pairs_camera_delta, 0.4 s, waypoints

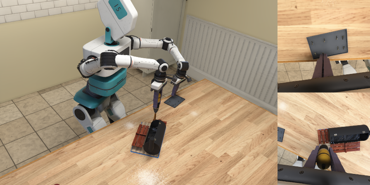R 109 68 1546, -6 83 55, -48 46 -75, 36. L 260 12 1926, -19 75 63, -68 37 -64, 2. Base. Camera 1094, 6 -83 -55

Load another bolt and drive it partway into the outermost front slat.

R: position x=+0 y=-1 z=-1 rotation rx=+0.0 ry=+0.1 rz=-0.2 grip=-10 | L: position x=-22 y=-1 z=-44 rotation rx=-3.6 ry=+24.3 rz=+14.3 grip=-2 | base forward=+0 left=+0 turn_left=+0.0
